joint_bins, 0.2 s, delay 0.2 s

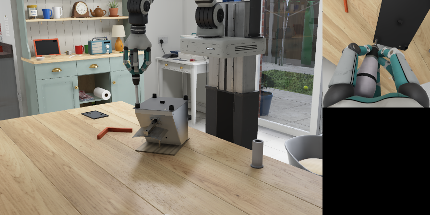R joints -21 31 99 -7 52 -61, 579 171 341, 0 -10 -99, 8 99 -10, 18, tips 0 -31 149, 16 -3 146, 5 7 141, -6 10 142, -18 4 145. Torso joints 835. Base. Camera 1339 1481 571, -54 -81 -24, -83 56 -2

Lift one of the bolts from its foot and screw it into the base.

128 127 129 130 126 114 5 128 128 128 128 128 128 127 129 127 128 128 128 128 128 128 128 128 128 128
